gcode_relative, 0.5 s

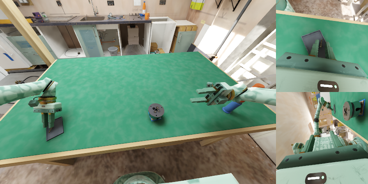R 417 -301 200, -1 100 1, 0 1 -100, 52. L 433 447 37, -70 11 -70, 15 99 0, 22. Base. Camera 183 -9 522, 67 -7 -74, -11 -99 0

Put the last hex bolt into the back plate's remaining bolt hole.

T2 G91 G1 X-0.3 Y0.2 Z-1.3 A0.0 B0.0 C0.2 S21.6
